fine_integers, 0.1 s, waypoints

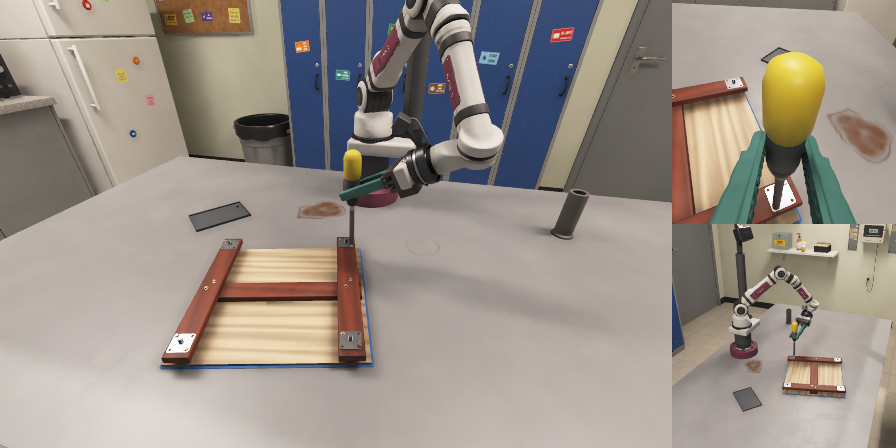R 322 18 165, -15 -86 -48, -99 17 0, 29. Camera 867 158 434, -81 -26 -52, -29 96 -2
32228,1840,16497,14108,-16741,8290,2901

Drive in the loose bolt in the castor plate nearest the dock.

32252,1845,16402,14136,-16700,8190,0
